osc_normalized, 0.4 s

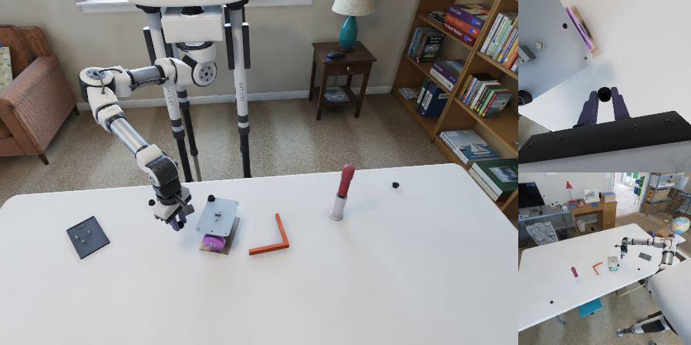R 738 -75 95, 0 1 -100, 83 -55 -1, 24. Base. Camera 1331 127 851, -72 6 -69, 9 100 -1

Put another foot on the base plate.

[0.133, 0.308, 0.118, -0.007, 0.005, 0.093, 0.99, 0.000, 0.000, 0.000]
